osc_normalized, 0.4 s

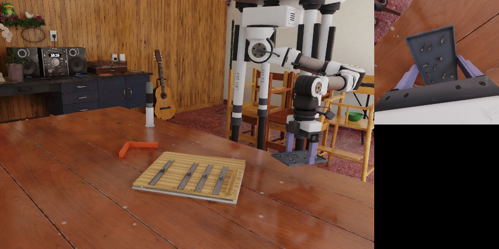R 537 297 82, 0 0 -100, 55 83 0, 96. Base. Camera 1509 578 439, -77 -58 -27, -61 79 2

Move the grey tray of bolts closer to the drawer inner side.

[0.000, 0.000, 0.000, 0.000, 0.000, 0.000, -0.67, 0.014, 0.223, -0.018]
